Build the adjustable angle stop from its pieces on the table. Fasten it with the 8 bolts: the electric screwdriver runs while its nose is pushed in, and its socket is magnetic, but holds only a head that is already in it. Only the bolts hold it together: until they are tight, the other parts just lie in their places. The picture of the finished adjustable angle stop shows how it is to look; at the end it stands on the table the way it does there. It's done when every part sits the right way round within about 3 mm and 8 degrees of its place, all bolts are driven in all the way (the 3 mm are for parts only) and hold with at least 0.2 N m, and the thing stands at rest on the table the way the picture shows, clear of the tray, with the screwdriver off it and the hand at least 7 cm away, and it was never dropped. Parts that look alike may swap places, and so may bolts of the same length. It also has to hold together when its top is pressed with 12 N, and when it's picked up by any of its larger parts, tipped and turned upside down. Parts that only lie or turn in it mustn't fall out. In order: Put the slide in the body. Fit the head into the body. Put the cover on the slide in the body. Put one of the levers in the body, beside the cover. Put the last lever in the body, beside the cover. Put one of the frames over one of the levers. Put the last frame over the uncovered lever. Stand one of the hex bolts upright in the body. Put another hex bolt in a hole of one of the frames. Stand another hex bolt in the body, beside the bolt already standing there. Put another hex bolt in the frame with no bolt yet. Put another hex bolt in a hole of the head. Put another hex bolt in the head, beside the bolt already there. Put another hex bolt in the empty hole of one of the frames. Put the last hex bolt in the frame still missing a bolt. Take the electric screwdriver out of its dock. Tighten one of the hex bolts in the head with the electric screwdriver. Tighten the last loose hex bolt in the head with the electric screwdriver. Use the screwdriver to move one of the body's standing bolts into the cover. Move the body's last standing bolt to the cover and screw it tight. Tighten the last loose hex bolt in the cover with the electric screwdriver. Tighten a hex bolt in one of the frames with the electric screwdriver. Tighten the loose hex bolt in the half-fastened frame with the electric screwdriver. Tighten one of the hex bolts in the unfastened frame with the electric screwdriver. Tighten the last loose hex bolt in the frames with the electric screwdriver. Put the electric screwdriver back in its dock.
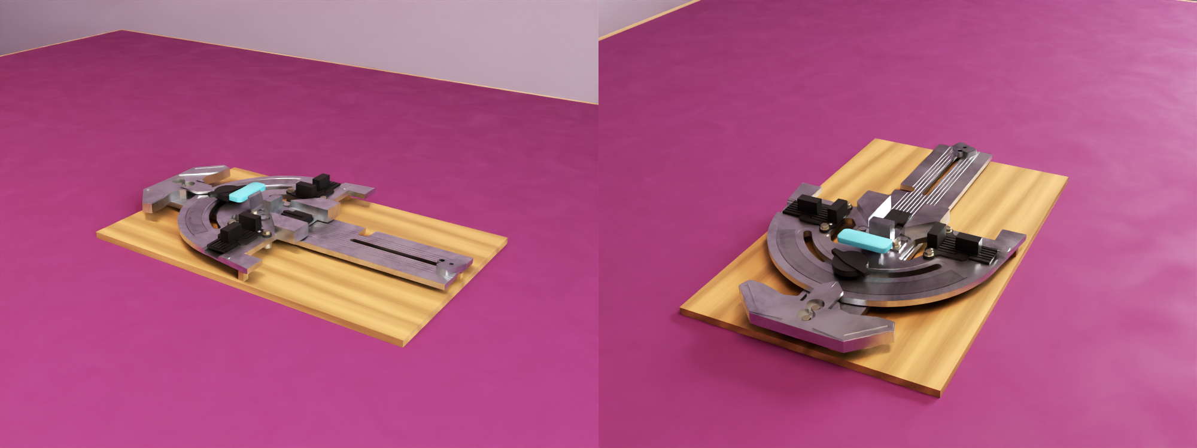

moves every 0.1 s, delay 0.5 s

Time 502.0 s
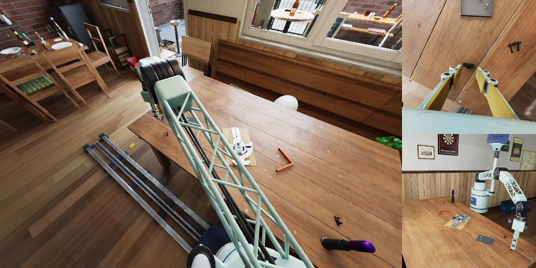C554 R421692443503600499480500402048e474563350 E534553

R500500500500500500460
R500500500500500500460
R500500500500500500490
R500500500500500500490
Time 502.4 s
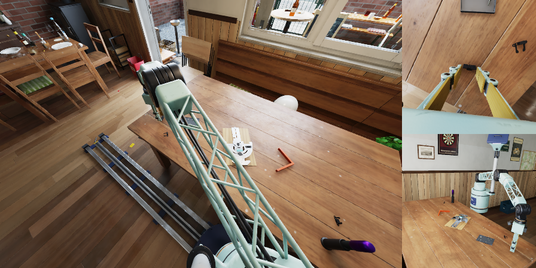C554 R421697443503600500480500402048e474565350 E534553

R500500500500500500490
hold
hold
hold
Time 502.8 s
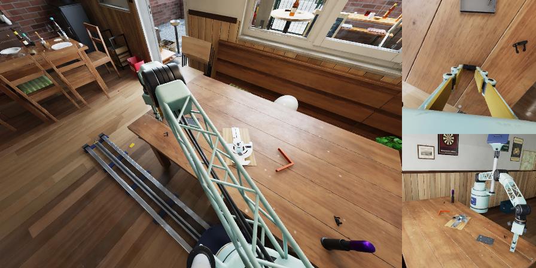C554 R421697443503600500480500402040e474566350 E534553

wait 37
R500495500
R500489500500499500500
R506481496500491498500
R515477491498481494500
R525478486496474491500
R531485484494471489500
R534490482492470488500
R533492483490470488500
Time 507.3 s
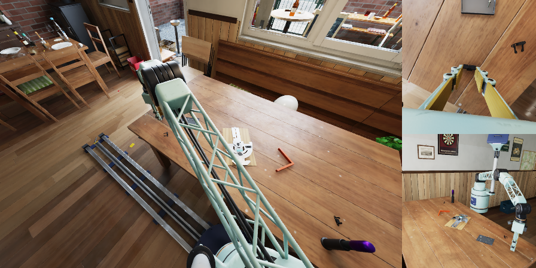C554 R422692443504600500485501401040e474561349 E534553

R535495483488471487500
R537496483488471487500
R537496483487471488500
R536497483486472488500
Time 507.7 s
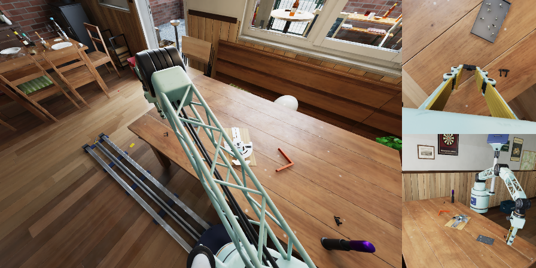C554 R434685436516599499527494404040e475550346 E534553

R537499484484473488500
R537499485483473488500
R537499484482474489500
R537499482481475489500
